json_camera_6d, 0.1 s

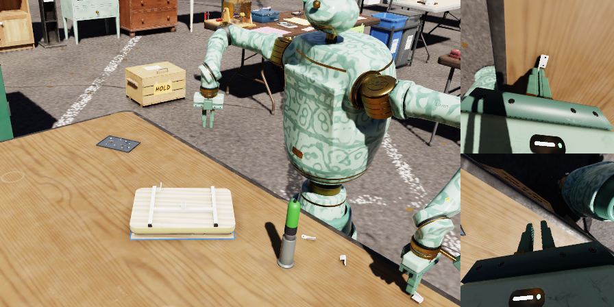R -87 -114 1749, -6 88 47, 100 7 0, 16. L 470 348 1172, -6 88 46, -77 26 -59, 1. Base. Camera 849, 6 -88 -47
{"right": {"position": [-0.087, -0.114, 1.749], "rotation": [0.036, -0.470, 0.882, 0.998, 0.069, -0.004], "gripper": 0.016}, "left": {"position": [0.470, 0.348, 1.172], "rotation": [0.638, 0.388, -0.665, -0.768, 0.258, -0.586], "gripper": 0.001}, "base": [0.000, 0.000, 0.000]}

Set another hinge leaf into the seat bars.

{"right": {"position": [-0.087, -0.114, 1.749], "rotation": [0.036, -0.470, 0.882, 0.998, 0.069, -0.004], "gripper": 0.016}, "left": {"position": [0.472, 0.318, 1.157], "rotation": [0.639, 0.388, -0.664, -0.767, 0.258, -0.587], "gripper": 0.000}, "base": [0.000, 0.000, 0.000]}
